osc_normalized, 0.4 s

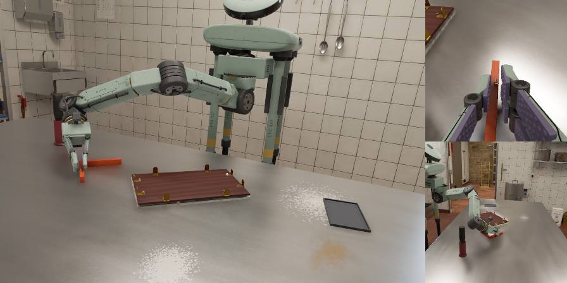R 786 -321 39, 59 61 -53, 72 -69 0, 12. Base. Camera 1493 331 403, -91 -30 -29, -34 94 8

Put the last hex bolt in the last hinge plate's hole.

[-0.025, -0.027, -0.023, 0.302, -0.298, 0.000, 0.80, 0.000, 0.000, 0.000]
